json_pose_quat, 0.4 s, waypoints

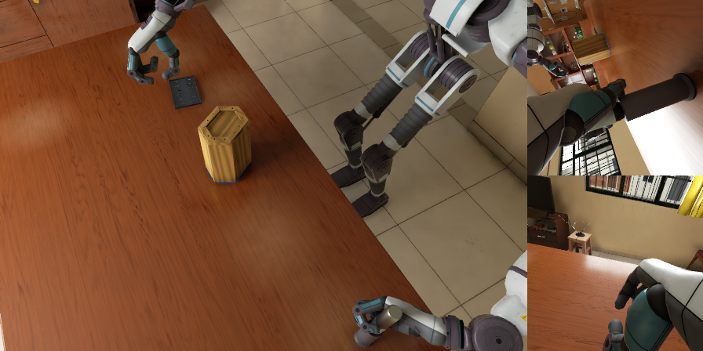R 848 -80 313, 3 36 -93, 99 -15 -2, 10, tips 24 37 133, 26 79 135, 9 55 92. L 707 673 138, 94 1 -34, 1 100 3, 0, tips 83 -119 97, 32 -80 117, 7 -65 101. Base. Camera 961 711 1008, -26 -49 -83, -89 46 1
{"right": {"position": [0.848, -0.080, 0.313], "rotation": [0.127, -0.748, -0.639, -0.131], "gripper": 0.010, "thumb": [0.024, 0.037, 0.133], "index": [0.026, 0.079, 0.135], "middle": [0.009, 0.055, 0.092]}, "left": {"position": [0.707, 0.673, 0.138], "rotation": [0.576, 0.011, 0.817, 0.011], "gripper": 0.000, "thumb": [0.083, -0.119, 0.097], "index": [0.032, -0.080, 0.117], "middle": [0.007, -0.065, 0.101]}, "base": [0.000, 0.000, 0.000]}

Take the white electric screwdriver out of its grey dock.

{"right": {"position": [0.848, -0.079, 0.313], "thumb": [0.024, 0.036, 0.133], "middle": [0.009, 0.055, 0.093]}, "left": {"position": [0.709, 0.671, 0.136], "rotation": [0.566, 0.014, 0.825, 0.009], "thumb": [0.084, -0.117, 0.098], "index": [0.032, -0.072, 0.110], "middle": [0.007, -0.064, 0.097]}}
